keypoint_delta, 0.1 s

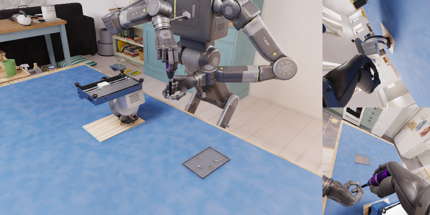R 36 352 952, 3 100 0, 21 -1 -98, 28, tips 17 27 124, 24 70 125, 6 70 125, -10 43 56, -22 42 51. L 35 488 948, -41 21 -89, 91 0 -42, 0, tips 18 -41 106, 19 -53 107, 6 -44 67, -10 -42 59, -21 -41 54. Base. Camera 621, 0 49 87, 100 0 0

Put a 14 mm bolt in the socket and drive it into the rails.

R501501502508501486491501513t502533487i497484495m500485495r500500500l500500500 L500500500t500499500i500502498m500500500r500500499l500500500 B500500500
